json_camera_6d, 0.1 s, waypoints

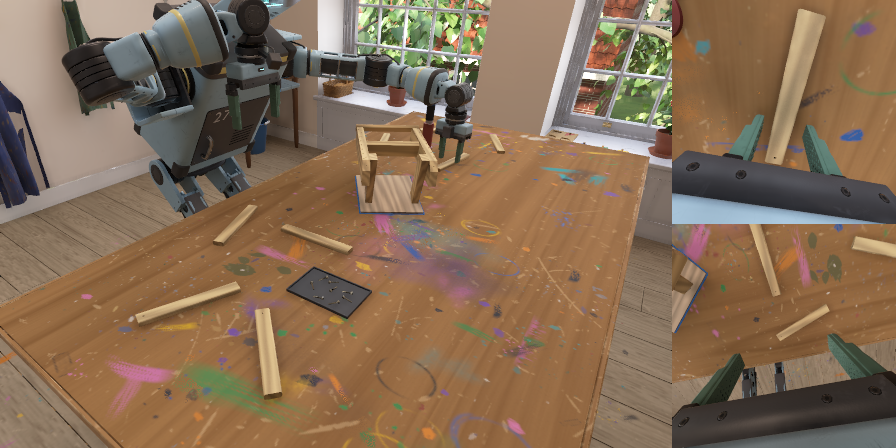R -179 -242 971, -1 86 50, -58 40 -71, 110. L 389 -230 1470, -2 87 49, 72 36 -60, 52. Base. Camera 563, 2 -86 -50
{"right": {"position": [-0.179, -0.242, 0.971], "rotation": [0.812, 0.302, -0.499, -0.583, 0.404, -0.705], "gripper": 0.110}, "left": {"position": [0.389, -0.230, 1.470], "rotation": [0.698, -0.344, 0.628, 0.716, 0.356, -0.600], "gripper": 0.052}, "base": [0.000, 0.000, 0.000]}

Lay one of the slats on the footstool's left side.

{"right": {"position": [-0.178, -0.242, 0.972], "rotation": [0.812, 0.304, -0.498, -0.583, 0.404, -0.705], "gripper": 0.110}, "left": {"position": [0.390, -0.221, 1.476], "rotation": [0.706, -0.346, 0.618, 0.708, 0.363, -0.605], "gripper": 0.052}, "base": [0.000, 0.000, 0.000]}
